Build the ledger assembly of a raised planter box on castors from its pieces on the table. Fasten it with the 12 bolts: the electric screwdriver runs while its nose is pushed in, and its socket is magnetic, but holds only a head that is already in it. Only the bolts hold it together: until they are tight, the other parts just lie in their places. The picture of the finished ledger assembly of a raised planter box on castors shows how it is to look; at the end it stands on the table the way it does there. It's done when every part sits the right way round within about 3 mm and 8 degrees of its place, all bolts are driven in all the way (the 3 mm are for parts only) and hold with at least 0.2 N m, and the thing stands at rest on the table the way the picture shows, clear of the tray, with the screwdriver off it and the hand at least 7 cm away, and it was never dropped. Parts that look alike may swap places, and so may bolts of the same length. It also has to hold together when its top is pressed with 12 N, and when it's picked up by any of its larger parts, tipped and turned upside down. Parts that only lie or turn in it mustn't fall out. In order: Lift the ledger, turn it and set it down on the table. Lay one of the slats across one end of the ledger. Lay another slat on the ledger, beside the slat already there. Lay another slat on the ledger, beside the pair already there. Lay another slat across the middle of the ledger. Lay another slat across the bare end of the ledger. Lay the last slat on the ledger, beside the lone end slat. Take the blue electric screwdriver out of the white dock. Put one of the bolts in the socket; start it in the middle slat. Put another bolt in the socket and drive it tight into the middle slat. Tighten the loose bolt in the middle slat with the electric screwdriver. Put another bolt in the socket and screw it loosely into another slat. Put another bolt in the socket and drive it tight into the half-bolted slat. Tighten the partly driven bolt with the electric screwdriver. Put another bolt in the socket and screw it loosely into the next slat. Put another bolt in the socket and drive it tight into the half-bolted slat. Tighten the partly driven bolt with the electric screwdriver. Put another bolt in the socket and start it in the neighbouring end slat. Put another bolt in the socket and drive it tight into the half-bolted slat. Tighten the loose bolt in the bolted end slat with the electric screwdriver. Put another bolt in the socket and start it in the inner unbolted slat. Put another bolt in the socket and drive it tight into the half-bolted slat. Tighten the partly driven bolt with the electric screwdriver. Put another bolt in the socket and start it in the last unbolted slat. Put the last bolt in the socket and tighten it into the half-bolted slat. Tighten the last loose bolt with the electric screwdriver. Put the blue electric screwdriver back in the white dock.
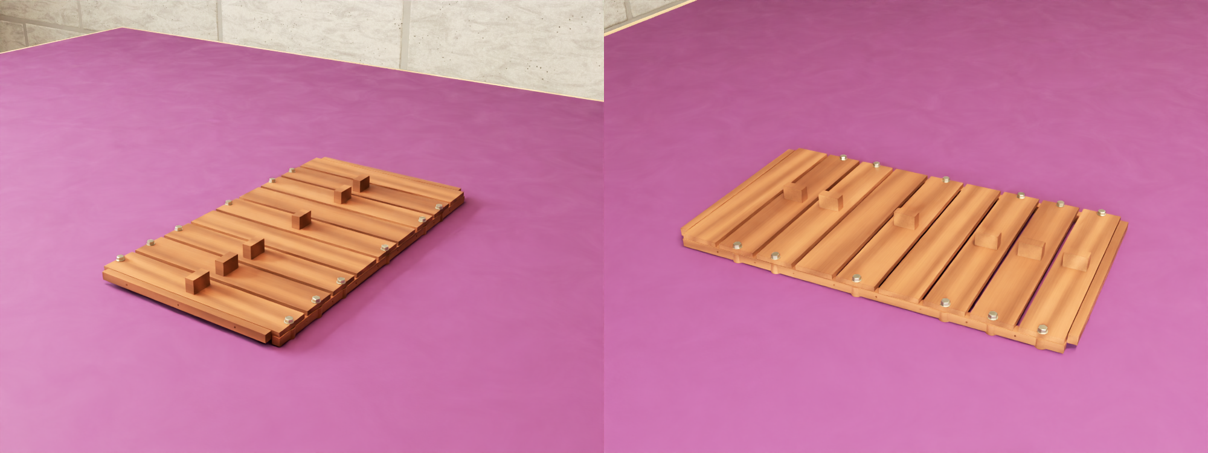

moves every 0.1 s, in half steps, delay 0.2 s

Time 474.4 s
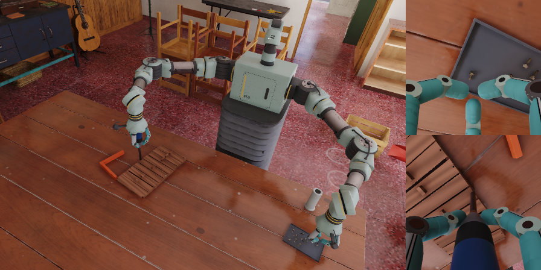C540 R443718490501600501520499598022t500482645i517509646m483509646e453655560 L635743388500600500406500467013t500515632i512493632m487493632e674671447

Rt498518491m529486480
Rt498518491
Rt498518491
Rt498518490
Rt498518490
Rt498518490
Rt498518491
Rt498518491
Rt498518491
Rt498518491
Rt498518490
Rt498518490
Rt498518490
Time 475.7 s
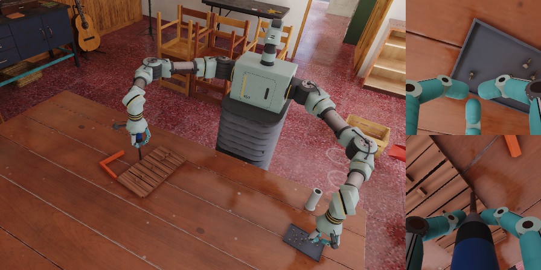C540 R443718490501600501521499598022t500482646i517509646m483509646e453656560 L635743388500600500406500467013t500515632i512493632m487493632e674671447

Rt498518491
Rt498518491
Rt498518491
Rt498518491
Rt498518490
Rt498518490
Rt498518490
Rt498518491
Rt498518491
Rt498518491
Rt498518490
Rt498518490
Rt498518490
Rt498518490
Rt498518491
Rt498518491
Rt498518491
Rt498518490
Rt498518490
Rt498518490
Rt498518490
Rt498518491m530486480
Rt498518491
Rt498518491
Rt498518491
Rt498518491
Rt498518491
Rt498518490
Rt498518490
Rt498518491
Rt498518491
Rt498518491
Rt498518490
Rt498518490
Rt498518491
Rt498518491
Rt498518491
Rt498518490
Rt498518490
Rt498518490
Rt498518491
Rt498518491
Rt498518491
Rt498518490
Rt498518490
Rt498518490
Rt498518490
Rt498518491
Rt498518491
Rt498518491
Rt498518490
Rt498518490
Rt498518490
Rt498518490
Rt498518491
Rt498518491i473486482
Rt498518490
Rt498518490
Rt498518490m530486479
Rt498518490
Rt498518490
R500498502t498518490
R502502502t498518490
R502506502t498518490
R500510502t498518491
R500510502t498518491
Rt498518491m529486480
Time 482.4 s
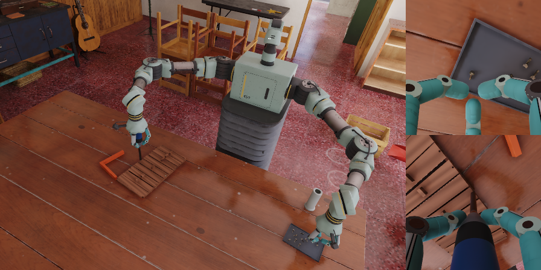C540 R443718490501600501521499598021t500482645i517509646m483509646e453656560 L635743388500600500406500467013t500515632i512493632m487493632e674671447

Rt498517491
R501506504t498517491i472487482
Rt498517490m529485479
R501506504t498517490
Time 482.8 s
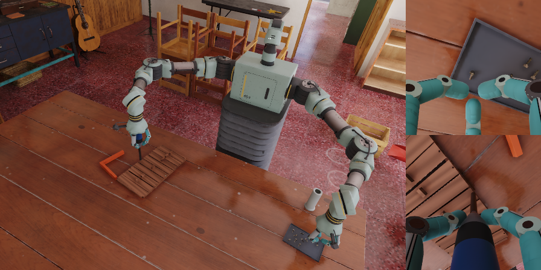C540 R443719490501600501521499598021t500482645i517509646m483509646e453656559 L635743388500600500406500467013t500515632i512493632m487493632e673671447

Rt498517491m529486480
Rt498517491
R501506504t498517491
Rt498517491
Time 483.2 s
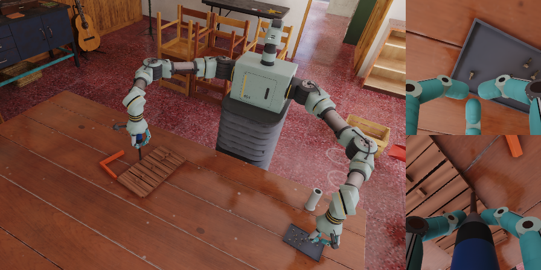C540 R443719490500600501521499598021t500482645i517509646m483509646e453656559 L635743388500600500406500467013t500515632i512493632m487493632e673671447

R501508504t498517491
Rt498517491
Rt498517491
Rt498517491
